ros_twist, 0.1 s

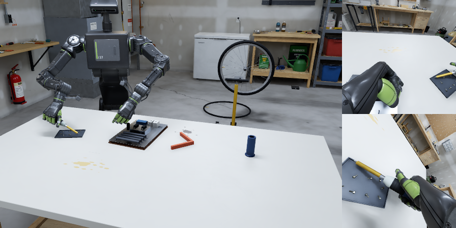R 566 -251 802, -7 -20 -98, 96 -27 -1, 0, tips 65 97 77, 21 31 75, 5 28 63, -11 28 60, -27 38 70. L 638 95 857, -17 -61 -77, -98 15 10, 0, tips 21 -44 80, 17 -47 124, 6 -44 74, -10 -40 66, -22 -38 60. Base. Camera 2141 322 1476, -93 5 -36, 5 100 0

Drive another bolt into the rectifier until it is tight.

right_twist: {linear: {x: 0.027, y: -0.008, z: 0.114}, angular: {x: -0.34, y: -0.06, z: 0.32}}
right_gripper: {position: 0.000}
right_thumb: {thumb_x: 0.000, thumb_y: 0.000, thumb_z: 0.000}
right_index: {index_x: 0.000, index_y: 0.000, index_z: 0.000}
right_middle: {middle_x: 0.000, middle_y: 0.000, middle_z: 0.000}
right_ring: {ring_x: 0.000, ring_y: 0.000, ring_z: 0.000}
right_little: {little_x: 0.000, little_y: 0.000, little_z: 0.000}
left_twist: {linear: {x: 0.000, y: 0.000, z: 0.000}, angular: {x: 0.00, y: 0.00, z: 0.00}}
left_gripper: {position: 0.000}
left_thumb: {thumb_x: 0.000, thumb_y: 0.000, thumb_z: 0.000}
left_index: {index_x: 0.000, index_y: 0.000, index_z: 0.000}
left_middle: {middle_x: 0.000, middle_y: 0.000, middle_z: 0.000}
left_ring: {ring_x: 0.000, ring_y: 0.000, ring_z: 0.000}
left_little: {little_x: 0.000, little_y: 0.000, little_z: 0.000}
cmd_vel: {linear: {x: 0.000, y: 0.000}, angular: {z: 0.00}}
